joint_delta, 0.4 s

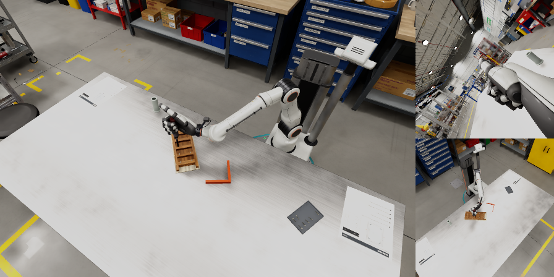R joints 35 16 99 -142 50 -149, 641 -543 1002, 86 -51 6, -51 -86 6, 0, tips 92 136 113, 31 53 87, 8 50 78, -17 52 69, -40 57 89. Torso joints 179. Base. Camera 1151 50 1847, -54 -32 -78, -51 86 0

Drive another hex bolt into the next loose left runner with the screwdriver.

R500503505487508512500t499501500i500504496m500504500r500501498l501501499 B500500500
